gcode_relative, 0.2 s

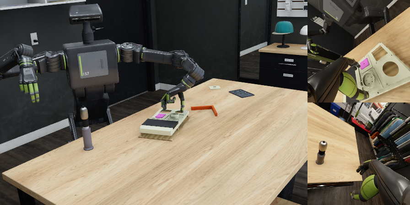R 431 -338 263, 0 -1 -100, 100 0 0, 56, tips 15 11 124, 24 82 126, 6 82 126, -9 40 66, -21 39 59. L 454 329 98, 14 -19 -97, 59 80 -7, 76, tips 15 -1 125, 24 -92 126, 6 -92 125, -10 -40 66, -21 -39 59. Base. Camera 2070 -336 731, -89 31 -32, 34 94 -6

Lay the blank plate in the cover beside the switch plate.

T1 G91 G1 X0.0 Y0.0 Z0.0 A0.0 B0.0 C0.0 S56.5
T2 G91 G1 X-0.7 Y0.2 Z11.2 A0.0 B0.0 C0.0 S76.3
